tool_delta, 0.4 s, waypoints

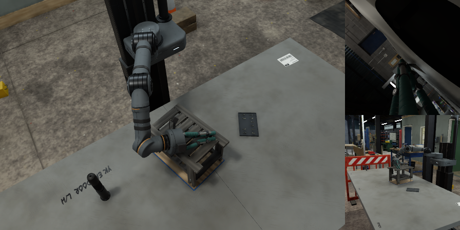R 82 1019 645, 92 26 28, -24 97 -8, 14. Base. Camera 1242, -7 80 60, 100 8 0

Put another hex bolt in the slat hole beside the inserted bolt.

R500498499500500500501
